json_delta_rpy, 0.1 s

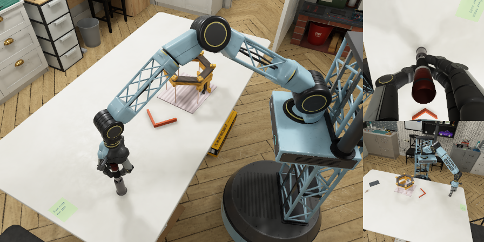R 810 318 150, 5 1 -100, 96 -28 5, 12, tips 0 -23 174, 30 12 175, 0 13 177, -30 95 176. Base. Camera 464 934 1154, 9 -67 -73, -99 -13 0

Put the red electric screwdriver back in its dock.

{"arm": {"position": {"x": 0.1, "y": 0.1, "z": -1.8}, "grip": 0.00}}
